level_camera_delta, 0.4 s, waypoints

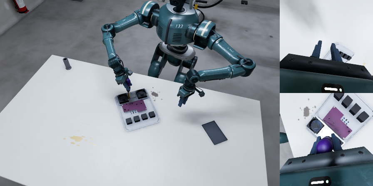R -71 994 844, 39 91 -12, -30 0 -95, 32. L 262 984 698, -14 97 -18, -75 -22 -62, 30. Base. Camera 1136, 0 78 62, 100 0 0

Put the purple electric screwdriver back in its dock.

R499484505500500501468 L500490500500500500500 B499499500
